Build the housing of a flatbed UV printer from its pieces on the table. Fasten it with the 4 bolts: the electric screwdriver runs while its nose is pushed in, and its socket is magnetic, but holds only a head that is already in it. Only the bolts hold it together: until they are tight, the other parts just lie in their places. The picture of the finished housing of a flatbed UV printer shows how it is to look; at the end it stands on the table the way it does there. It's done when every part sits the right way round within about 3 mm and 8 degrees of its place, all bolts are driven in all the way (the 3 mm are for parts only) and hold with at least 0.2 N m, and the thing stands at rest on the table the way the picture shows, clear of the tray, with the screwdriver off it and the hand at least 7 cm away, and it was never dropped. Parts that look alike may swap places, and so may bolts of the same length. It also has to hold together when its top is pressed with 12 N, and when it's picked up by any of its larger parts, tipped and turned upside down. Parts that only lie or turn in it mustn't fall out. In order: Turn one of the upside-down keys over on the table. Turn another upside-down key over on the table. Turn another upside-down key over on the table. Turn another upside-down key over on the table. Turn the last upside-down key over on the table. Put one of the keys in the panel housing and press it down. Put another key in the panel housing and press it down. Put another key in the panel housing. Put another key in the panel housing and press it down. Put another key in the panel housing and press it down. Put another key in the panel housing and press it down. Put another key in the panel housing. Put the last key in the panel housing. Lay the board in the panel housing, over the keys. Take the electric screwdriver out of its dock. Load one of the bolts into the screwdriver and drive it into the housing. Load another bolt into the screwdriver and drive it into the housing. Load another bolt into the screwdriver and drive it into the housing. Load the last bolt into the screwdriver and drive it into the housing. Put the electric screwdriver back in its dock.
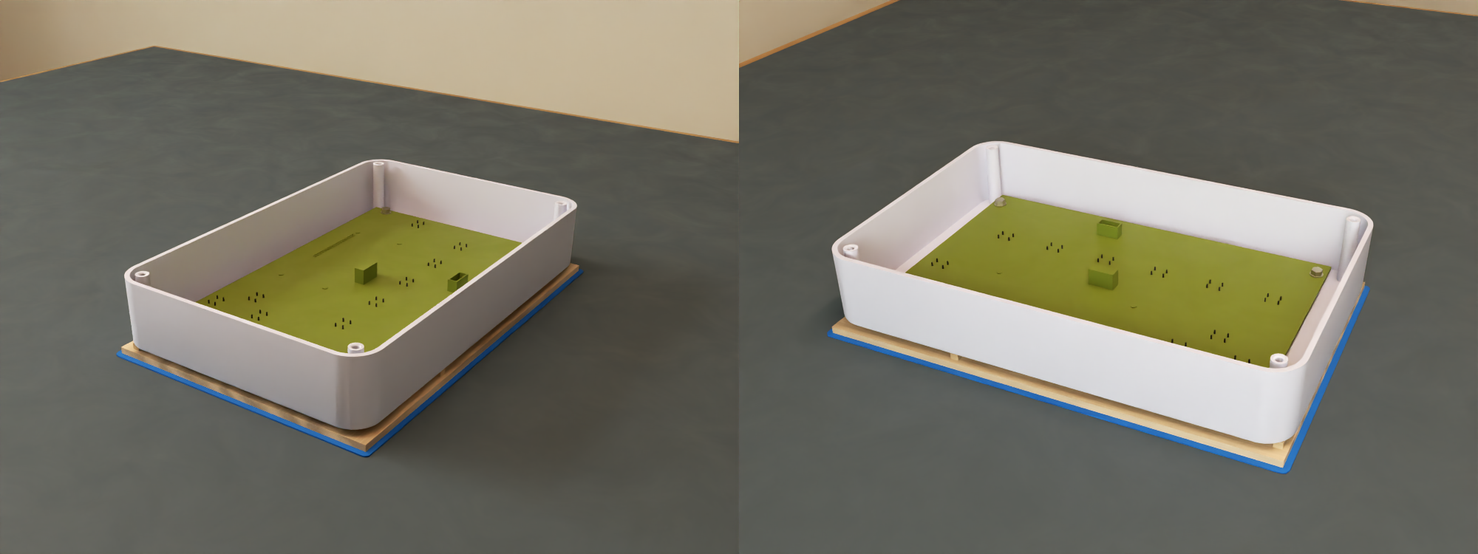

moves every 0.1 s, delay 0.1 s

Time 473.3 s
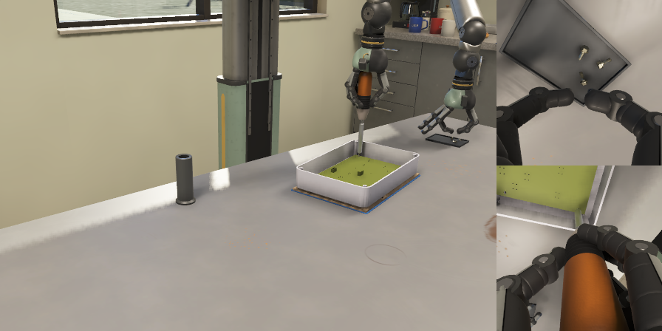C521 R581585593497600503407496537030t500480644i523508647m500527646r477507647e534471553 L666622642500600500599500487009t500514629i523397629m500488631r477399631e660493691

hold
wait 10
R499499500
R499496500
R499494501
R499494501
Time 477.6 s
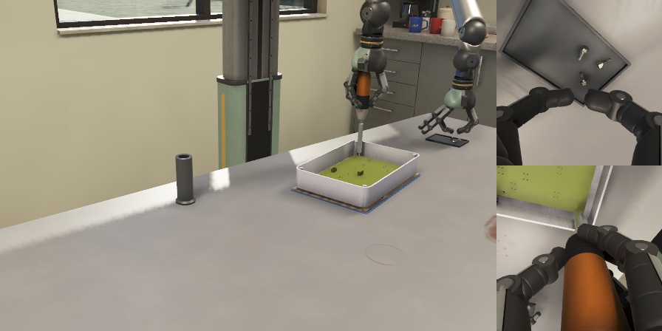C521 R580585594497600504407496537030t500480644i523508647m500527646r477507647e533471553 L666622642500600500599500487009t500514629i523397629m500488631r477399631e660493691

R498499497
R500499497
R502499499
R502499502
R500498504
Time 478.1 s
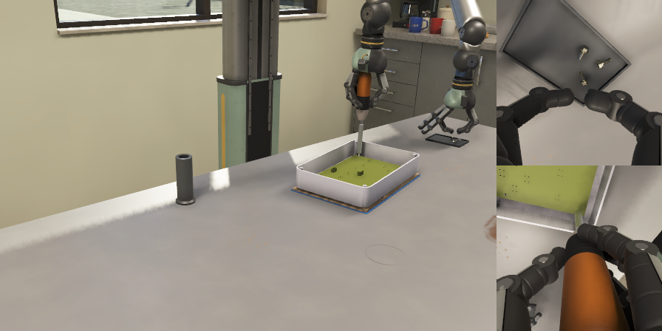C521 R580585593497600504407496537030t500480644i523508647m500527646r477507647e533471553 L666623642500600500599500487009t500514629i523397629m500488631r477399631e660493691

R498498504
R497498502
R497499499
hold
R498499499501500500500
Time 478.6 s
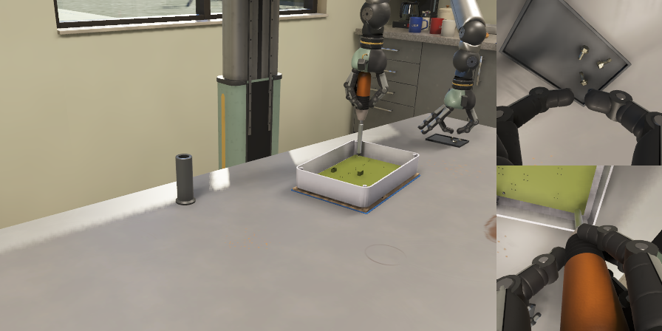C521 R580585593497600504407496537030t500480644i523508647m500527646r477507647e533472553 L666622642500600500599500487009t500514629i523397629m500488631r477399631e660493691

hold
hold
hold
hold
hold
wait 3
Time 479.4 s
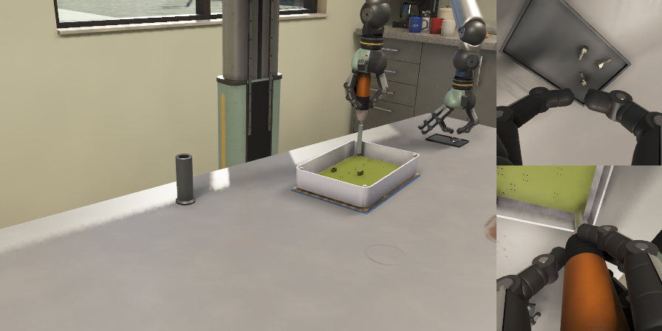C521 R580585593497600504407496536030t500480644i523508647m500527646r477507647e533472553 L666622642500600500599500487009t500514629i523397629m500488631r477399631e660493691

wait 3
R499501501
R499503500
R498504500
R498504500
R498505500
R498505500
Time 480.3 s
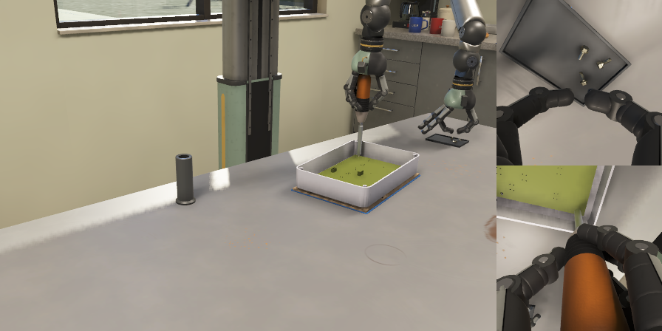C521 R580587593497600504407496536030t500480644i523508647m500527646r477507647e533473553 L666622642500600500599500487009t500514629i523397629m500488631r477399631e660493691

hold
R498503500r500490496
R498503500
R498504500
hold
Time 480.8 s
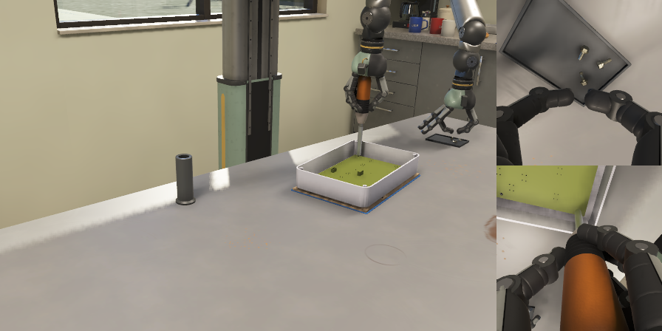C521 R580588593497600504407496536030t500480644i523508647m500527646r477507647e534474553 L666622642500600500599500487009t500514629i523397629m500488631r477399631e660493691

R497505500
hold
R497506500
hold
hold
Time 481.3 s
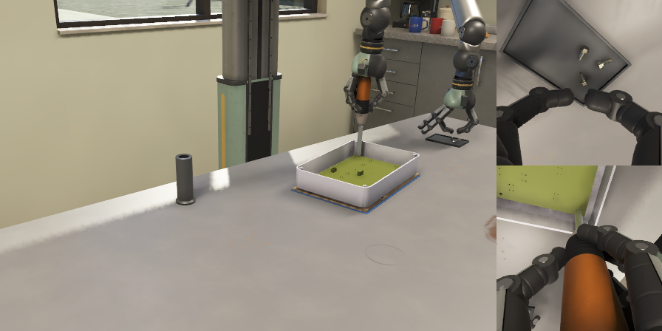C521 R580588593497600504407496536030t500480644i523507646m500527646r477507647e534474553 L666622642500600500599500487009t500514629i523397629m500488631r477399631e660493691

hold
hold
hold
hold
hold
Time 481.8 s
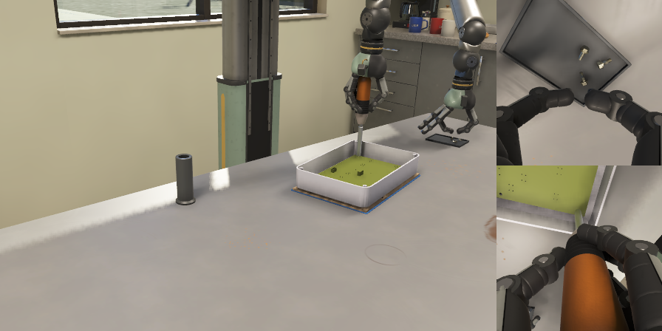C521 R580588593497600504407496536030t500480644i523507646m500527646r477507647e534474553 L666622642500600500599500487009t500514629i523397629m500488631r477399631e660493691

hold
hold
hold
hold
hold
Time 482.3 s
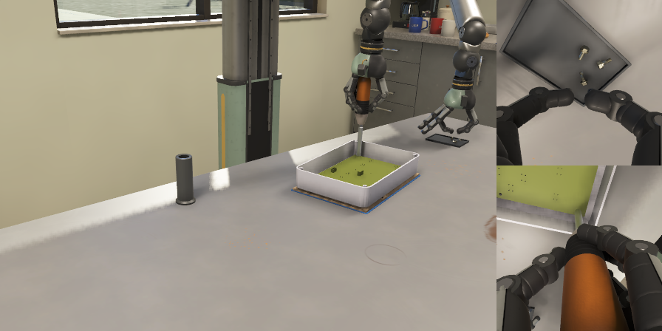C521 R580588593497600504407496536030t500480644i523507646m500527646r477507647e534474553 L666622642500600500599500487009t500514629i523397629m500488631r477399631e660493691

hold
hold
hold
hold
hold
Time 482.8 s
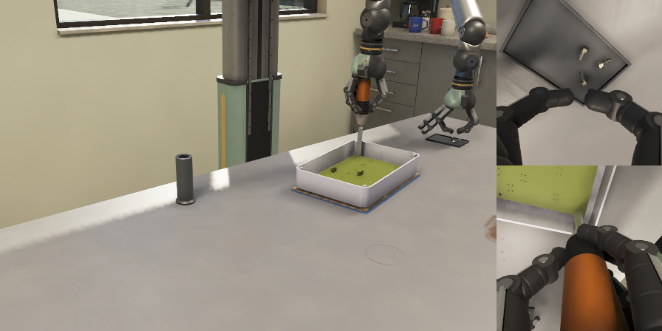C521 R580588593497600504407496536030t500480644i523507646m500527646r477507647e534474553 L666622642500600500599500487009t500514629i523397629m500488631r477399631e660493691

hold
hold
Ri500489495m500479493r500489495
Ri500488495r500491496
hold
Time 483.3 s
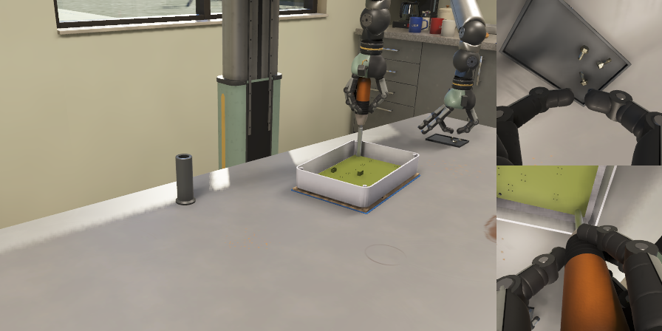C521 R580589593497600504407496536030t500480644i523507646m500527646r477506647e534474553 L666622642500600500599500487009t500514629i523397629m500488631r477399631e660493691

hold
hold
hold
hold
hold
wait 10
